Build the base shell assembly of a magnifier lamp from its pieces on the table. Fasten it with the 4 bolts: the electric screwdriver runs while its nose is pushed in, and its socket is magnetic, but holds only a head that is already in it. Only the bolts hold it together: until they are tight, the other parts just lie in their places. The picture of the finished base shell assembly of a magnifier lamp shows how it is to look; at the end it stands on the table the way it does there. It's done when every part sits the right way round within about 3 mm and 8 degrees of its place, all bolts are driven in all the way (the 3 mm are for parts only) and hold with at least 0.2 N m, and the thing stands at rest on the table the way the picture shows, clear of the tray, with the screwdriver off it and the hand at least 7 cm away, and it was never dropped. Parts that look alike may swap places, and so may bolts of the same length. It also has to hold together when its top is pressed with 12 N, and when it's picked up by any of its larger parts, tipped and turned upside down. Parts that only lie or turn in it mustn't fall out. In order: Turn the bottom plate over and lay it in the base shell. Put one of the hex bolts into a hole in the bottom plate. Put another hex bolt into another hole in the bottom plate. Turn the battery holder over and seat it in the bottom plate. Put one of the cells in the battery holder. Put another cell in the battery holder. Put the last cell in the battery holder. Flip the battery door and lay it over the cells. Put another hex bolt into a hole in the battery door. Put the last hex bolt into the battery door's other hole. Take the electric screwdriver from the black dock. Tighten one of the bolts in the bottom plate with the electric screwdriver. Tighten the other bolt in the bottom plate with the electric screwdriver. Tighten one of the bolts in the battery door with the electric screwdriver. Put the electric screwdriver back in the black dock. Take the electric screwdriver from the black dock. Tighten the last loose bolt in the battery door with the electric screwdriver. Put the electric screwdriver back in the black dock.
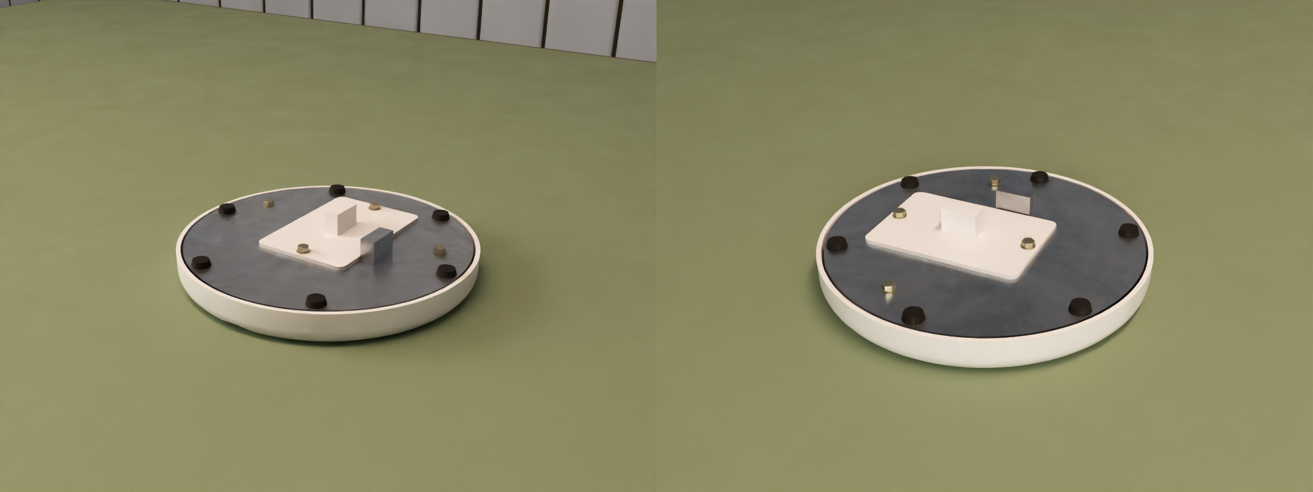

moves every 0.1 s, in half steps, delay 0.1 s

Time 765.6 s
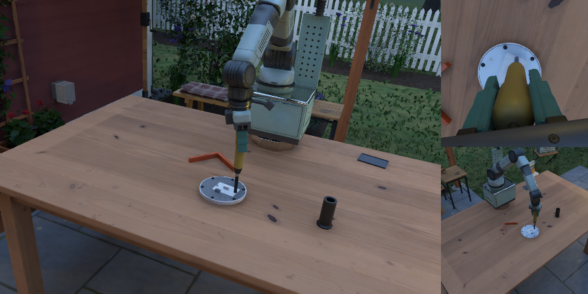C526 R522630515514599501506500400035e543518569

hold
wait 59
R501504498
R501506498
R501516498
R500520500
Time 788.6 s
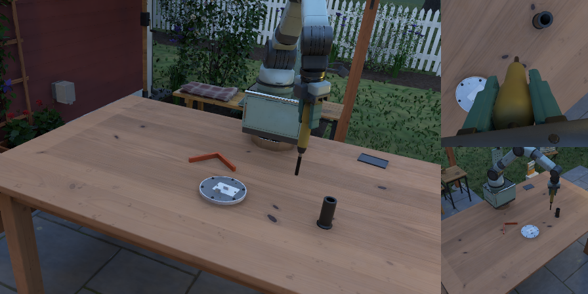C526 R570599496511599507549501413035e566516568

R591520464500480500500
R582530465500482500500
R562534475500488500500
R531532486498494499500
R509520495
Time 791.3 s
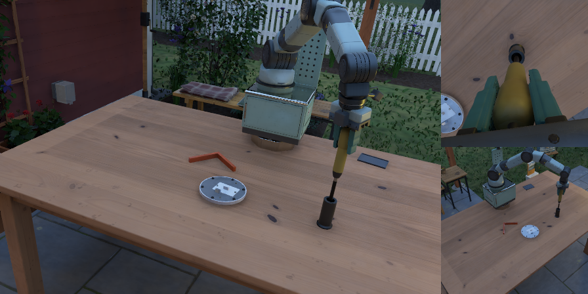C526 R590613488511599508561500421035e573529559

R500546500
R500552500
R500556500
R500550500
R500544500
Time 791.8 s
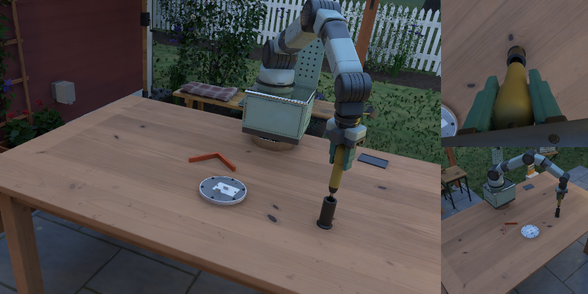C526 R590627488511599508561500421035e574534556

R500532497
R501516498
hold
hold
hold
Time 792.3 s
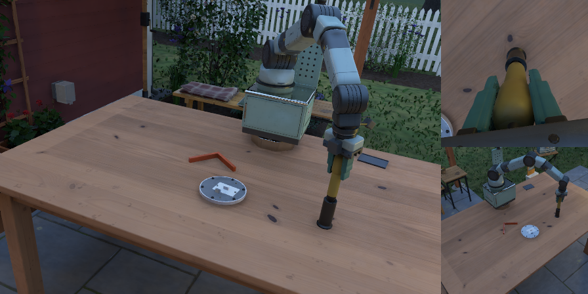C526 R590631487511599508561500421035e574536555

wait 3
R500500500
R500504500
R500508500
R500510500
R500510500
R498510499
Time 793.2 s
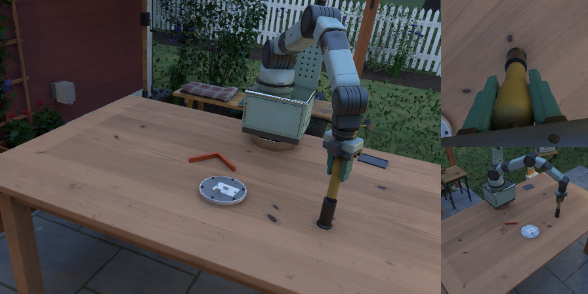C526 R590633487511599508561500421035e574537554

R500498500
hold
hold
hold
hold
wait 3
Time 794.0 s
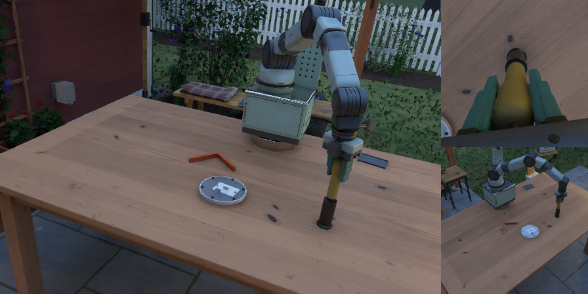C526 R590633488511599508561500421035e574537554

R498500499500500500527
hold
hold
hold
hold
hold
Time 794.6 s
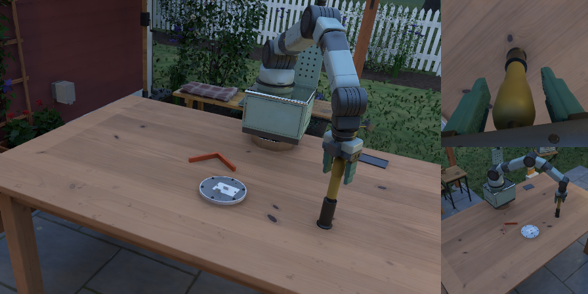C526 R590633487511599508561500421062e574537554

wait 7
R500498500
R502488501
R502472501
R500446500
R498424499
R497416498
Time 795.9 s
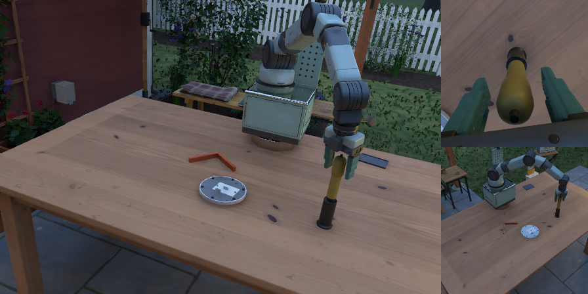C526 R590625487511599508561500421062e574532557

R496418499
R497436500
R500458500
R500480500
hold
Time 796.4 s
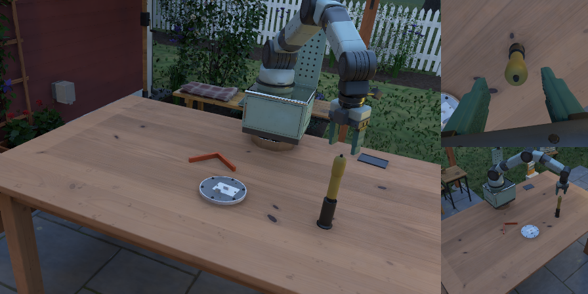C526 R590609487511599508561500421062e573528560

hold
hold
hold
hold
hold
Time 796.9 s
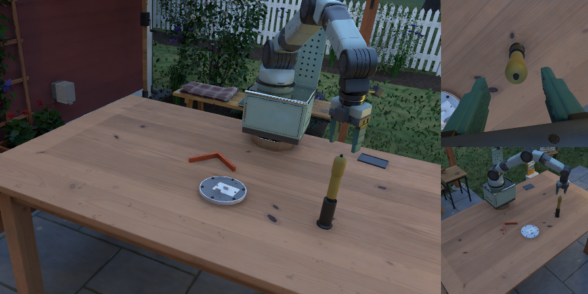C526 R590608487511599508561500421062e573527560

hold
hold
hold
hold
hold
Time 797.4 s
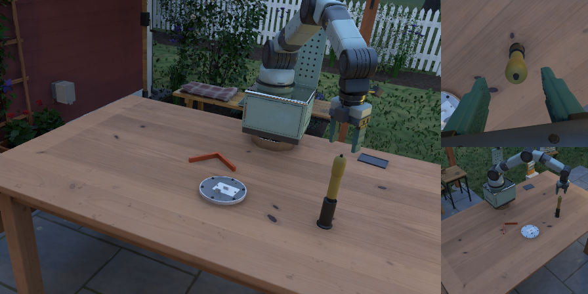C526 R590608487511599508561500421062e573527560

done
